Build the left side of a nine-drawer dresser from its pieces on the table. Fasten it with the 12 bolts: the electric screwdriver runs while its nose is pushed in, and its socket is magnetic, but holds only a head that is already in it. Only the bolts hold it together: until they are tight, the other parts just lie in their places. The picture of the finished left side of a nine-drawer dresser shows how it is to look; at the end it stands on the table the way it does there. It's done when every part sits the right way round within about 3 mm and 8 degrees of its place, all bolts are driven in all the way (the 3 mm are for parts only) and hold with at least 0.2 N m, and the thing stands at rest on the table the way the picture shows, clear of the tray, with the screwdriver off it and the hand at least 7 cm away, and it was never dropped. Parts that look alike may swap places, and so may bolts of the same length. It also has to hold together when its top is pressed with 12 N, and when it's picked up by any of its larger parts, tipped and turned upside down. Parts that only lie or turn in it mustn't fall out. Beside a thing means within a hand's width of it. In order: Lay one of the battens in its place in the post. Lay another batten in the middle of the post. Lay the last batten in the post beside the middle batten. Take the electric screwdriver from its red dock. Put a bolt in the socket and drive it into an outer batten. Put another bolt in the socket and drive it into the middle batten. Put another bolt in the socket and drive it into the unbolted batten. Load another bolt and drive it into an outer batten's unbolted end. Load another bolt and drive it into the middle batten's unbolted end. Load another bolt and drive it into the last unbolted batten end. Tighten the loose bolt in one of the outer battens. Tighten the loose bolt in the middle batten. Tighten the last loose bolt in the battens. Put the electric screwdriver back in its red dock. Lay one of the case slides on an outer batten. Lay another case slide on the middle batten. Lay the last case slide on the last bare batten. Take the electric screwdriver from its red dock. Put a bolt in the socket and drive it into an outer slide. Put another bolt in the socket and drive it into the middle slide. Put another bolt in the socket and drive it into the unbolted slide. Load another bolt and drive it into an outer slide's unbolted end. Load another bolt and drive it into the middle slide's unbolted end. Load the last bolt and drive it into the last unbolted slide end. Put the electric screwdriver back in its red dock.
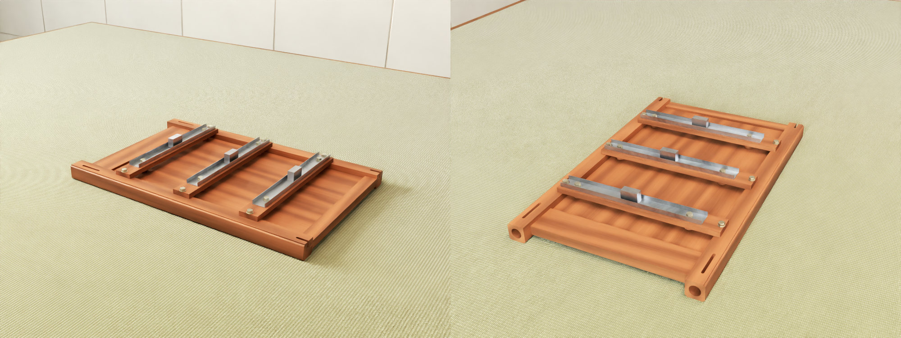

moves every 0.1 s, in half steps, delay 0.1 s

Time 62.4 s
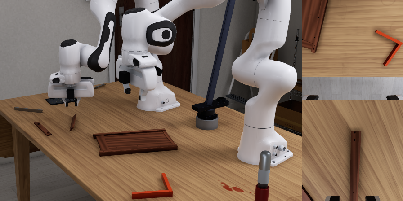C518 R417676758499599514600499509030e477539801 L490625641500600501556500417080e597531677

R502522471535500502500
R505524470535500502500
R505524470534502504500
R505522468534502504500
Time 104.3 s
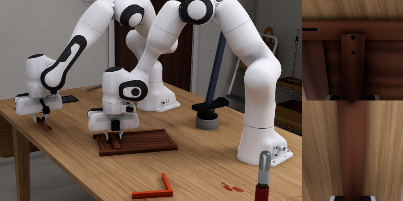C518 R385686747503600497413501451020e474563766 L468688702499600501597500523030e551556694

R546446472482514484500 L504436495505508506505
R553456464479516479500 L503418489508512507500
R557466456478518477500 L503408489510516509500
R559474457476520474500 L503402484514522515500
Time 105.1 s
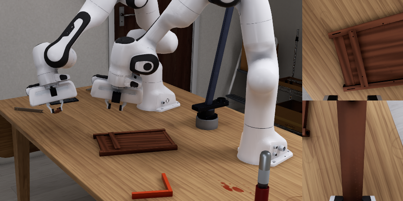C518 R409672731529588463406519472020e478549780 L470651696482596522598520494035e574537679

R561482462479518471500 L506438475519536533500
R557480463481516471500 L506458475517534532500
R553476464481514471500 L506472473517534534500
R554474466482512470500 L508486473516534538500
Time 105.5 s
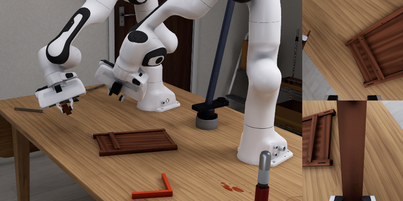C518 R421668723541575447409535480020e479546784 L471641690467585542585546474035e583534676

R553474470482512470500e505494506 L509494476513532539500
R556474467483512468500 L507498475513530541500
R559472463483512468500 L508498473512530543500
R560472461483510466500 L509500469511528547500
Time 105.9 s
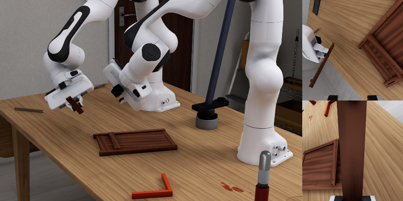C518 R433662716550557435417553482020e480544785 L473640685454567558557573462035e584534673

R559474463483510466500 L511500470510526549500
R559476463484510464500 L511502470510524551500
R559474463484508464500 L509500469507522552500
R561472464484506464500 L507496471507518552500
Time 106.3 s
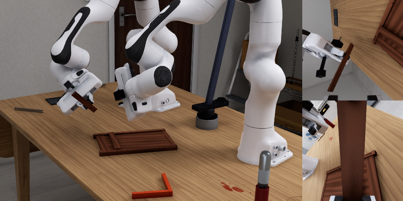C518 R446656708558535426432571480020e480544785 L474640679444543571518590460035e582534669

R559470463486506464500 L505490476506514550500
R560470461486504464500 L502490488506512543500
R561470462484504464500 L496492499505510533500
R561472464484502464500 L491496510504506522500
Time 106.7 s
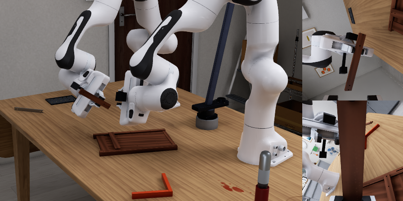C518 R459649700561511422452584474020e480545784 L475638676440521577484592463035e578536666

R559474463486500464500 L485498516502502513500
R550476467487500467500 L486500519
R540480472489500474500 L489502516
R529486481491500481500 L495502509500500500500
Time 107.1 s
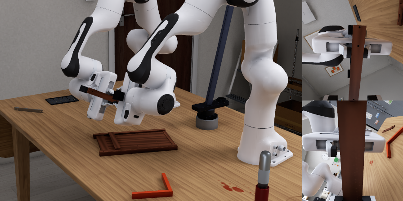C518 R470644693561489422472590466020e480548780 L472638679440517578478591464035e575537666

R520490487494500486500e506508487 L499502504
R510496495
hold
hold
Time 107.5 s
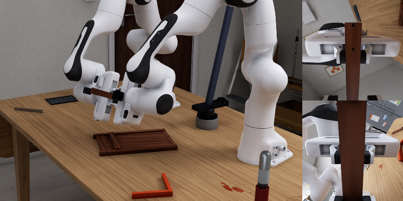C518 R473643691560483422478590464020e481549778 L471638680440517578478591464035e575537666

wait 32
L497500503
L494502507
L490504514500502500500
L484506520499502502500
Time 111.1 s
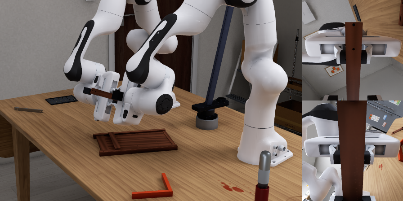C518 R473643691560483422478591464020e481549778 L471638681440517578478591464035e574538666

L479506527
L481508528
L485504523
L489504517498500499500
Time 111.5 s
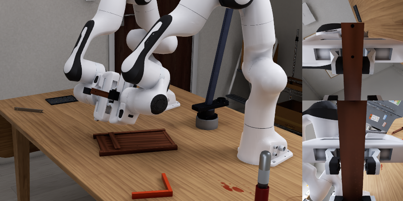C518 R473643691560483422478591464020e481549778 L467639686440516579477590464035e570539667

L493502510
L494500505
hold
hold
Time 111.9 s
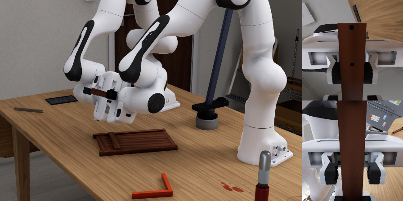C518 R473643691560483422478590464020e481549778 L465640688441517579477590463035e570539668

L500500500500500500466
hold
hold
hold
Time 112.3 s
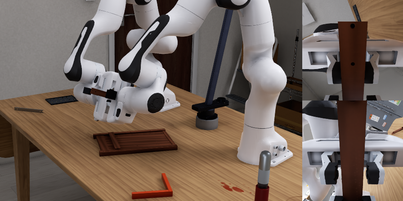C518 R473643691560483422478590464020e481549778 L465640688441517579477590463021e570539668

hold
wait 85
R500500500500500500515
R500500500500500500514
hold
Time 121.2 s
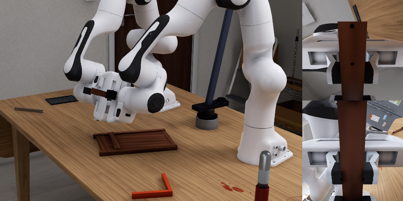C518 R473643691560483422478590464031e481549778 L465640688441517579477590463021e570539668

hold
hold
R497500503
R493502510
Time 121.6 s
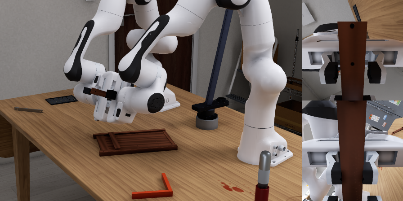C518 R473643691560483422478590464034e481549778 L465640688441517579477590463021e570539668

R486504519
R479504527499500502500 L502502501499500502500
R473504536500500508500 L502504501496502501500
R468500543499502518500 L504508501491502502500
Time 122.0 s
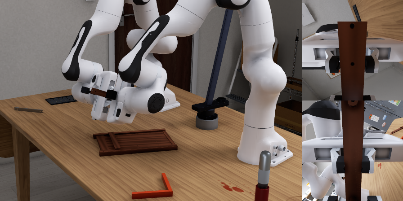C518 R468644697560485422475590463034e479548780 L465640688441518579477590462021e570539668

R466494544498502529500 L506510502484502504500
R468488543496500541500 L509514505478504504500
R471484541496498549500 L512518508472506504500
R474480538496498555500 L514522510467508505500
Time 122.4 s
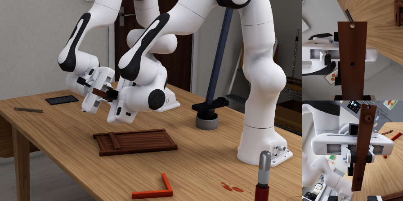C518 R462642706562499421451578461034e481542789 L467643689443528577472582450021e571539669

R475482536497496558500 L514524508467508505500
R475482534497492558500 L514524508465510504500
R475486534497490558500 L514524508465512504500
R475488536497488558500 L514524508465512504500
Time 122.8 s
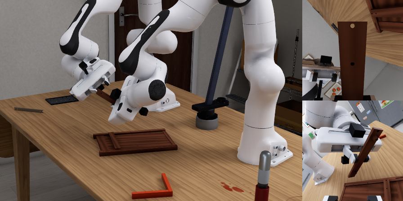C518 R456638714560523423425550457034e487536802 L470648691447545572465566433021e573538672

R476492537497484558500 L514524508468512503500
R476496537498480556500 L514524508468514503500
R475500536498478556500 L514526508468516503500
R475500534500478554500 L514526508468516503500
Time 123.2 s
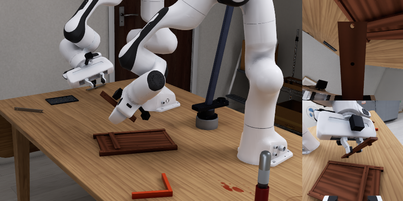C518 R451637723555545430418516445034e491533812 L473654692453560565455547424021e574537674

R475500534501476552500 L514526508468516501500
R475502534502472551500 L514524508468516501500
R475504536504470551500 L515524506471518500500
R475502536504468549500 L515524506471520500500
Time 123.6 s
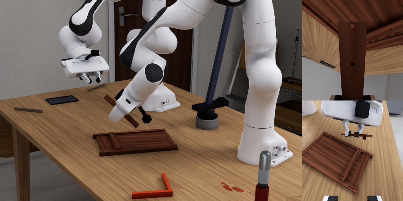C518 R445638730547565440430486430034e495531819 L477659694460573555445529422021e573538677

R473500536505464547500 L515524506471520500500
R473502536507464546500 L516522509471520500500
R475504536508462544500 L514524508471520498500
R476506539508460542500 L514524508472522496500
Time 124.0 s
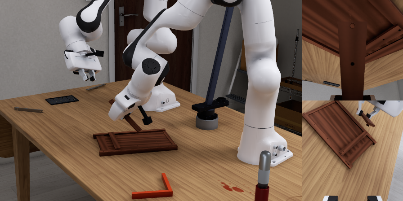C518 R440638738537581454460470414034e498531824 L480664695468584544433513427021e572538679

R474506538511458539500 L515524506472522496500
R475506536512458537500 L514522508474524496500
R475508536514456536500 L514522508475524494500
R475512536515456534500 L514522508475524494500
